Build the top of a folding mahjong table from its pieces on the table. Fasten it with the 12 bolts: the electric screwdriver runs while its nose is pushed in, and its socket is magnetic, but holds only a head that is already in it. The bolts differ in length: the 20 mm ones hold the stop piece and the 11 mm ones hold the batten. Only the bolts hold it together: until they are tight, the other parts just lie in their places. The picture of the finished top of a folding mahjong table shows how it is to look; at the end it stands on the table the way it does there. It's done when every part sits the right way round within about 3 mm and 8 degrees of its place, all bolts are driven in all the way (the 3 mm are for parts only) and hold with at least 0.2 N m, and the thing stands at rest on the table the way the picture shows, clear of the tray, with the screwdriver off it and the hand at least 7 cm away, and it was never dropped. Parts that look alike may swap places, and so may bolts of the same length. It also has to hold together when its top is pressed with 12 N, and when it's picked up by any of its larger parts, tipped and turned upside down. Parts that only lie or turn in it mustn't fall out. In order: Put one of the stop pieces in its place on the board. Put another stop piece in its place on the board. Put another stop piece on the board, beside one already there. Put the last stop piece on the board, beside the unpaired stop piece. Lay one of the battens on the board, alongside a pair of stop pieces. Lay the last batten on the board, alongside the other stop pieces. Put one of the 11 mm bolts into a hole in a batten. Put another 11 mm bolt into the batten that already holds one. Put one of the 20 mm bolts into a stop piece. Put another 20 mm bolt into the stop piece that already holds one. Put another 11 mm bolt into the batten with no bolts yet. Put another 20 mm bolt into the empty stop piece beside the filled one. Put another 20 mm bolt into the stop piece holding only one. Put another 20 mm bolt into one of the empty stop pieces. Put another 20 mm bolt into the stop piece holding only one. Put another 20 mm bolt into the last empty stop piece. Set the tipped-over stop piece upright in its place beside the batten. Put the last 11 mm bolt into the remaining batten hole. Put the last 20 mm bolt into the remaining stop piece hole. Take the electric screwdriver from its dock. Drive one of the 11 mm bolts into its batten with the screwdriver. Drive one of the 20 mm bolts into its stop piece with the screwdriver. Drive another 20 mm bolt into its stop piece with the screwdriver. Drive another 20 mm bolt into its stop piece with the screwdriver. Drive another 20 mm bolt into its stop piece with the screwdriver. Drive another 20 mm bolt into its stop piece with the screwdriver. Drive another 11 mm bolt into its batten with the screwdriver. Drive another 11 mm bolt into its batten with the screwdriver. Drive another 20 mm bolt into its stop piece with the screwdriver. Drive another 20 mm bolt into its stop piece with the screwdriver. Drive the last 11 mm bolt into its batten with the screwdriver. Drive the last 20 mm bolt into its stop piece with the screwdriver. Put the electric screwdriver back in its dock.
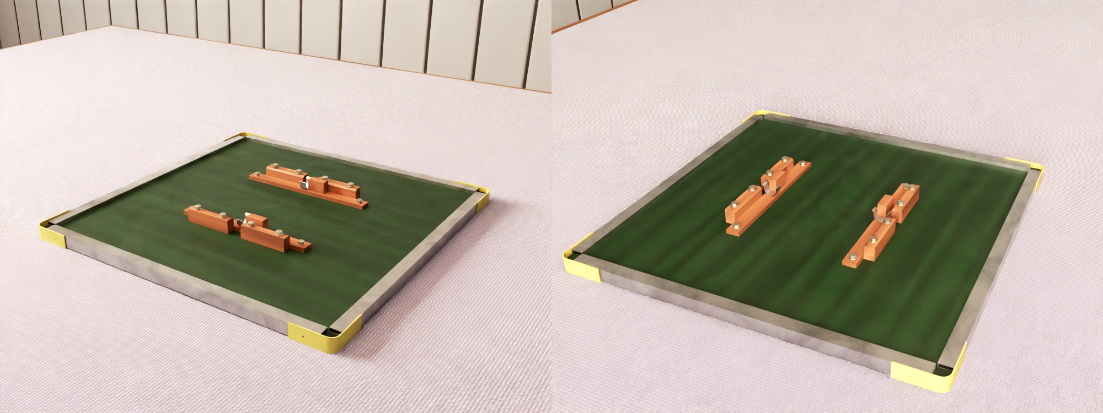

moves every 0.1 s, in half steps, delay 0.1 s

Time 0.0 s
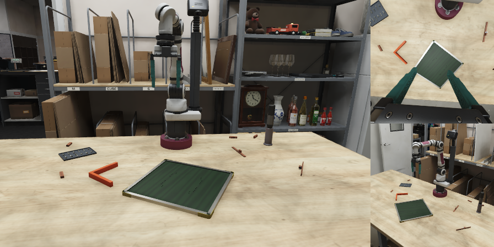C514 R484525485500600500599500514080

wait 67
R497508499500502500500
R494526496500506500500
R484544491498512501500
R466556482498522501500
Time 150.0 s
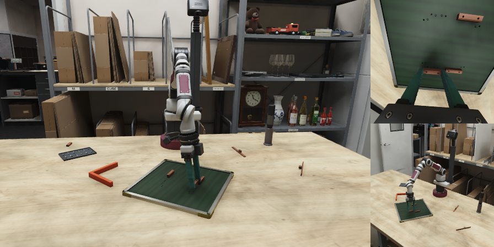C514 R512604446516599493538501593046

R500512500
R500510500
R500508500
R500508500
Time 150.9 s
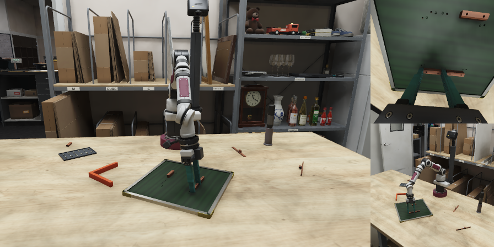C514 R512607446516598493538500593046

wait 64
R498504501500502500514
R498504501500502500505
hold
R501502502501500502494
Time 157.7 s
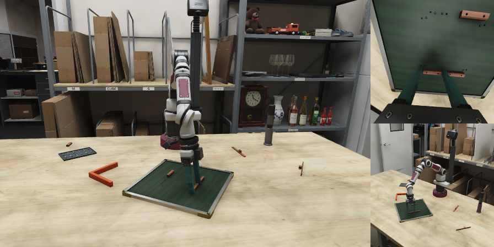C514 R512607446516598493539500592058

R501502502500500500495
R500500500
R500498500
R500484500500502500500
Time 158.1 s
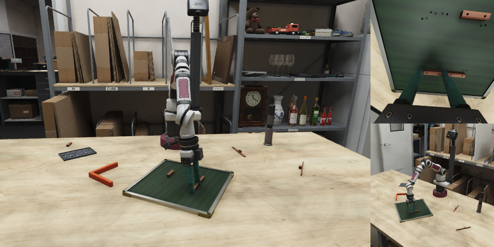C514 R512608446516598493539500592050

R496466499500506500500
R470458506502518499500
R439462514503532501500
R412470521503540501500
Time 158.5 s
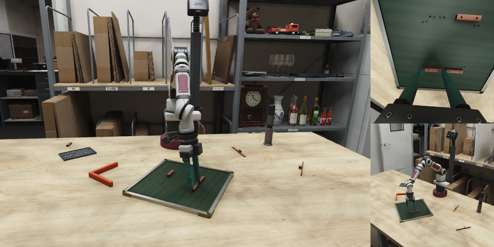C514 R510602447516598492544500590050

R399476526503544501500
R394482529502544499500
R393486534504544501504
R392488536504542501500
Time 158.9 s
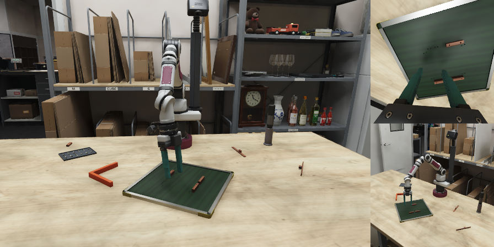C514 R491597452514598489568499573050

R391488541503542501503
R392492543503544501500
R395494544504544501500
R397496545504544501503
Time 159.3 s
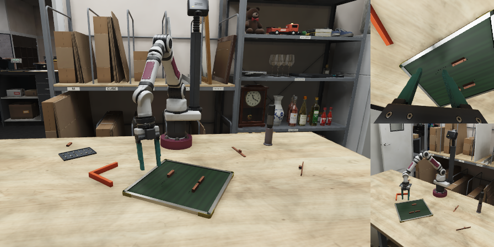C514 R469594460511598486587497549053

R398496547505544503505
R399498551503544503500
R398496554503544503505
R400496555503544501500
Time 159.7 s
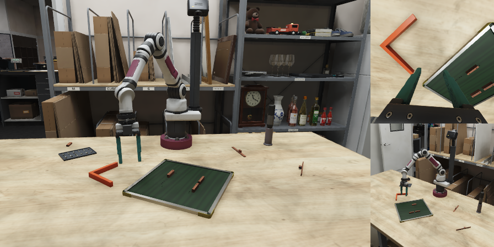C514 R449594469507599486598496520058

R401498557504544501500
R402498559504544501500
R404500560505544503500
R405500562503544503500
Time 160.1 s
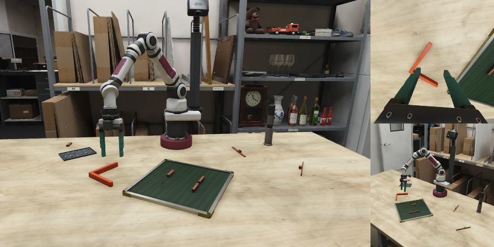C514 R429593480503599486599495490061

R405502564503544501504
R404502566503544501500
R407502569504542501500
R408502571505542503500
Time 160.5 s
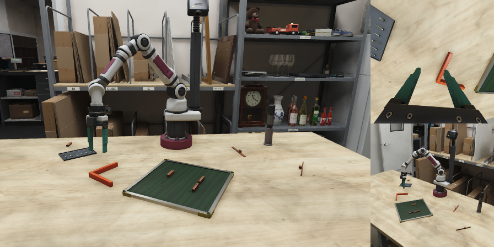C514 R410593493499599487591495460061

R410504571503542503500
R411504574503540501500
R414502576503540501500
R416504577504540501500
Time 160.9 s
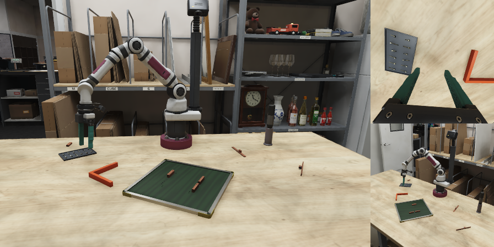C514 R392593508496599489576496435065

R419506580505540503503
R423508583503538503500
R425506584503538501500
R426508586503538501495
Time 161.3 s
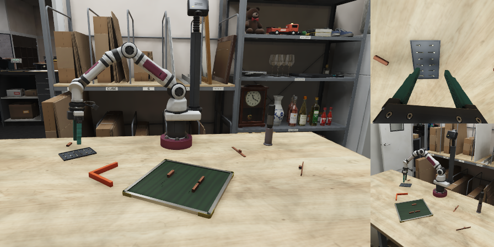C514 R376594524494599492555497417067

R426510588503538501500
R433512588503536501500
R440512584503534501500
R447512575503532503500
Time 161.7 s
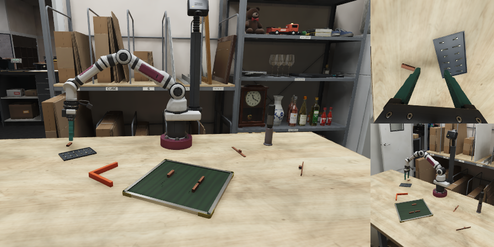C514 R361596541493600495532497405062

R456512563503530503500
R467514551503526501500
R476516536503522501500
R486514522503516501500
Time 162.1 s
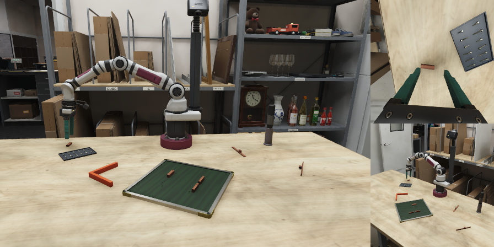C514 R352598555492600498512499401062

hold
hold
hold
hold
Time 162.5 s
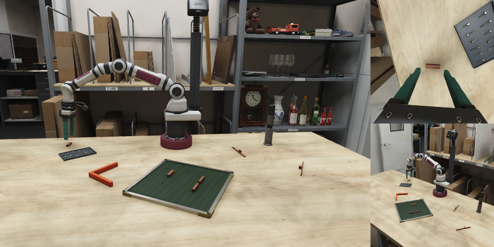C514 R351600557491600500504500400062

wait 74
R499508498499500498500
R497522499501498496500
R497534499501496491500
R499538498502496487500
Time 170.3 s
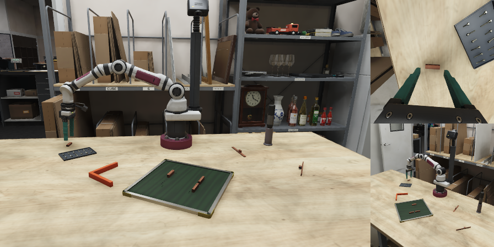C514 R351602557493600500505500400062

R499534498500496487500
R500526500
R500516500
hold
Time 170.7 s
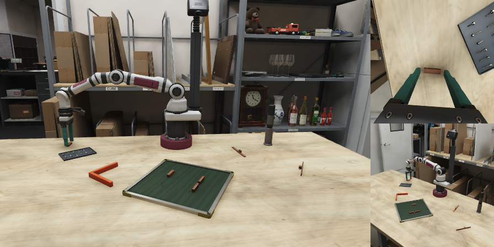C514 R350609557500600500508500400062

hold
R500498500500500500494
hold
hold
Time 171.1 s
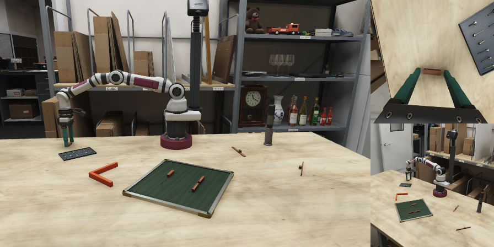C514 R350609557500600500508500400062

R500500500501500502494
R500500500501500502494
R500500500500500500494
R500500500499500498494
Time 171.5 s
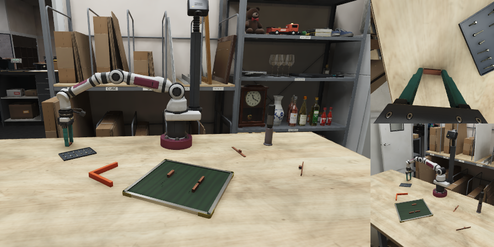C514 R350609557499600500508500400047

R500500500500500500494
hold
R500500500
R500500500500500500494
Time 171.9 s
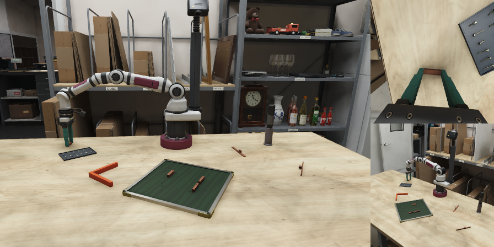C514 R350609557500600500508500400045

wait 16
R500496500
R503482495500496500500
R508466487500490500500
R523460463501478497500
R539464440501468496500
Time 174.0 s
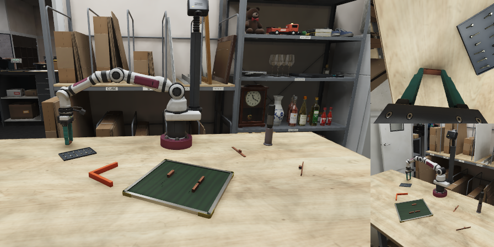C514 R351606555499600500511500401045

R554470423500460494500
R564476415499456492500
R568480414501454491500
R571484415501454491500
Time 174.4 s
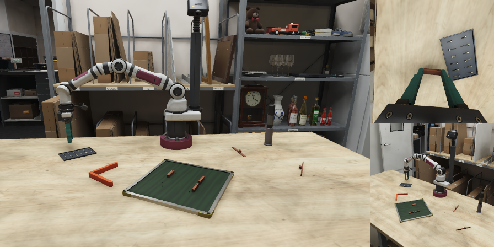C514 R361599541502600501536500407045

R571486417499454492500
R575488416500452494500
R578490419500452494500
R581490422500452494500
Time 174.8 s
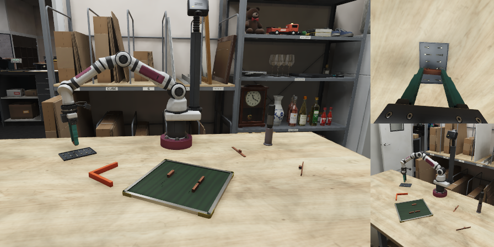C514 R375596524505600503565499424045

R583490426497452492500
R586492429498450494500
R586494431498448494500
R587494433498448494500
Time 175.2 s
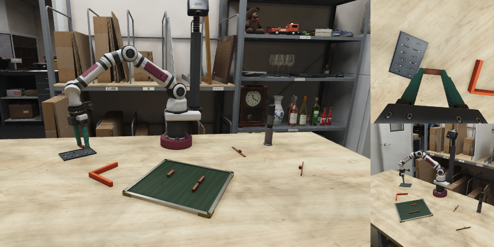C514 R392595509507600505587497450045

R590496434498448494500
R594498434498446494500
R595498438499446496500
R597498442497444497500
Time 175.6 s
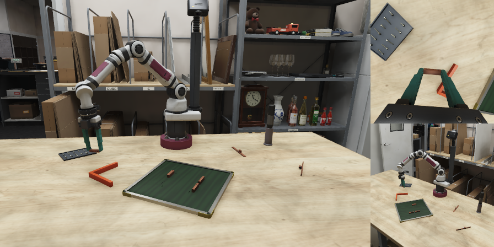C514 R410594495507599507599494486045

R597498444497444497500
R600500445496444495500
R599502450496444495500
R600504452497442497500
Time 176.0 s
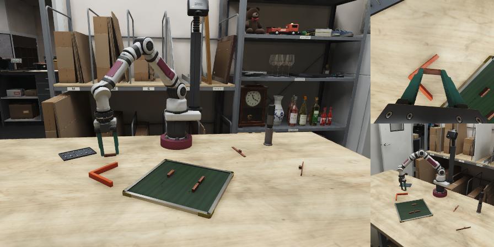C514 R430593483505600508597493525045

R598504454495442497500
R599504456495442497500
R600506458494444496500
R599508460495444497500
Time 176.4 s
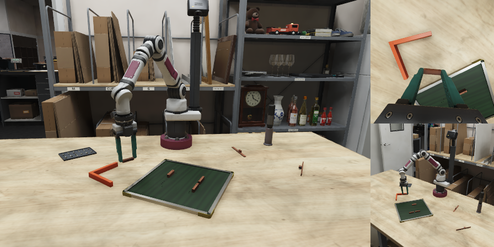C514 R450594474502600507578494562045

R600508464495442497500
R600510466495442497500
R604512469494442496500
R602512472492444496500
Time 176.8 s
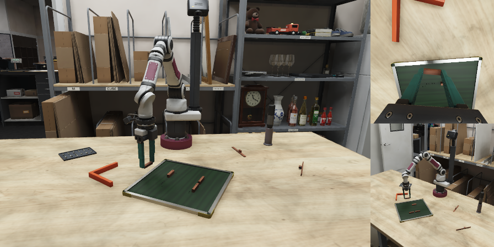C514 R470596467500600505547495588045

R599514475492446496500
R592518478495450497500
R580522481495454497500
R567524486497462497500
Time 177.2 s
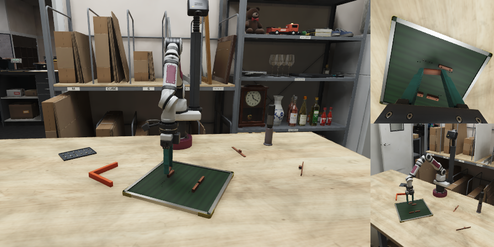C514 R489599461499600502511498599045

R547524490499470496500
R530524494499478498500
R514516497
hold
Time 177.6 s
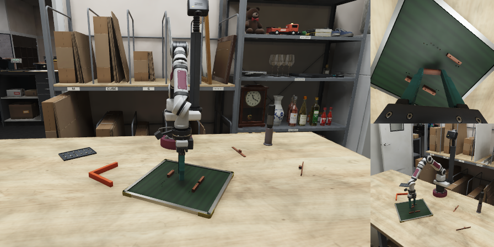C514 R500604459500600501488499599045

R500500500
hold
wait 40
R500504500
R501510502501498502500
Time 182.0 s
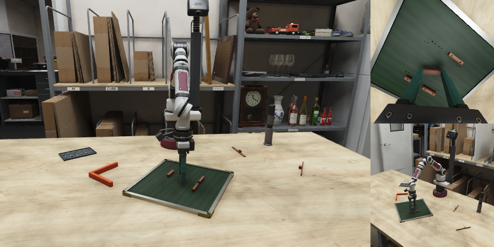C514 R500604459501600500487500599045

R501512502
R501510502
R500508500
R500508500
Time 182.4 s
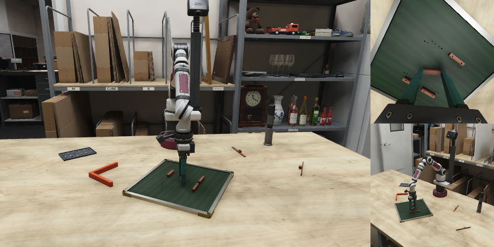C514 R500607460500600501486499599045

R500506500
R500506500
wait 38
R500506500498500501515
R500506500498500501505
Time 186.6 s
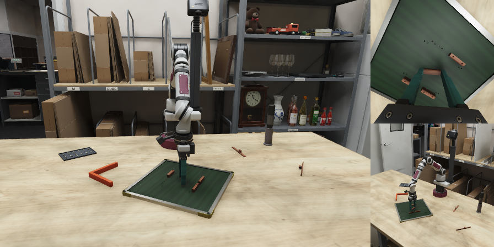C514 R500607460500600501486499599045

hold
hold
R500500500500500500494
hold
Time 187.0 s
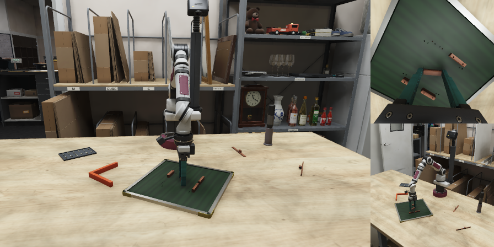C514 R500608460499600500486500599050

hold
R500488500
R500474500501500497500
R498470501508500485500
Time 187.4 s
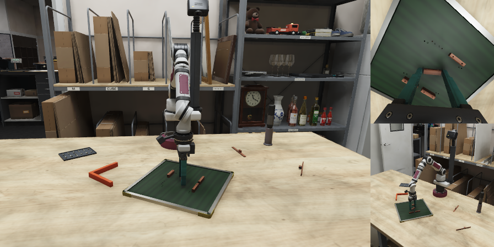C514 R500606460500600500486500599053

R498474501515500470508
R498484501515498457500
R497492499513498451500
R497496499509500451500
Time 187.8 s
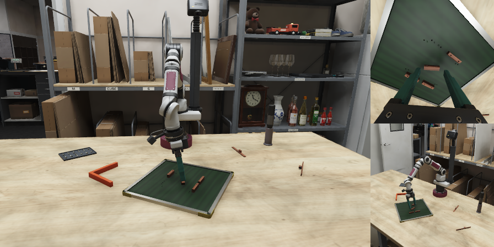C514 R500602460522597508485495599061

R497498499504502450500
R497500499500504449500
R497502499499506452500
R498502501497506465500
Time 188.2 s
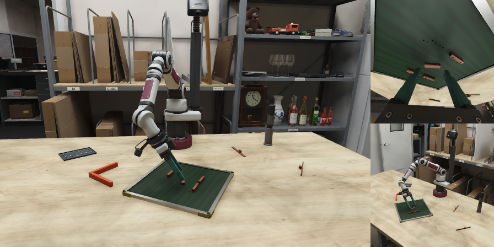C514 R499602459555583510485498599061

hold
R500502500
hold
hold
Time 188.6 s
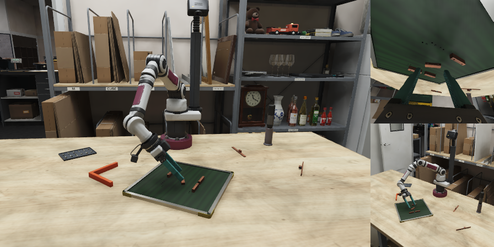C514 R499602459564577508487501599061

hold
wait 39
R501506502
R503516503501500497500
R505522503
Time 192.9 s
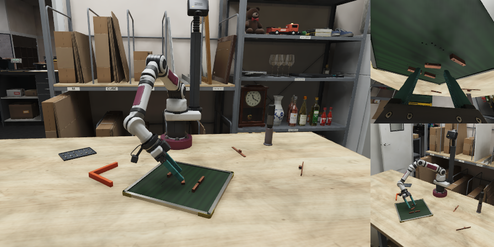C514 R499603459563577508487500599061

R503520501
R500516500
R499510498500500500494
R500504500
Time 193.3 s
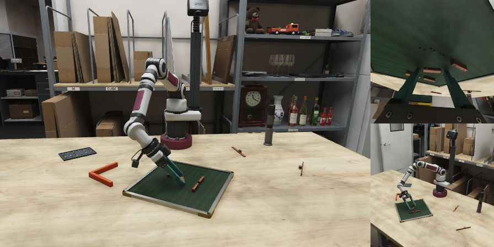C514 R500607460564576508487500599061

hold
R500500500500502500494
hold
R500500500500500500494
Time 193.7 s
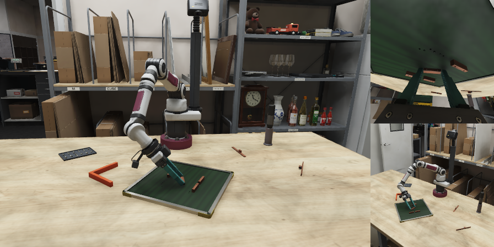C514 R500607460564576508488500599049

hold
R500500500500500500494
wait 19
R500498500501500502500
R497482499500502506500
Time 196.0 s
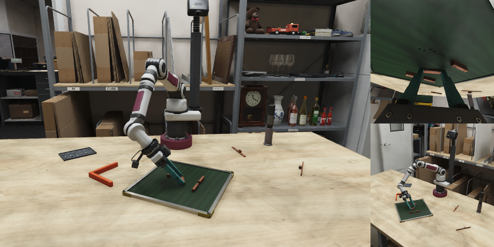C514 R500607460564576508488500599046

R497466499501504515500
R492462501504506530500
R485468501509510546500
R483476499510514554500
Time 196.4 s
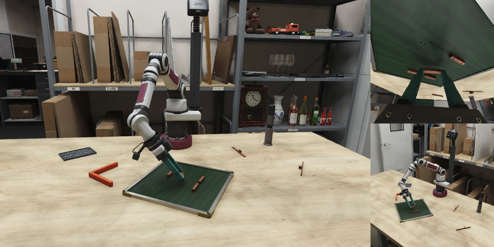C514 R499602460556583507491498600046

R482484498508514556500
R480490498508514556500
R478492497507514557500
R478494497506514555500
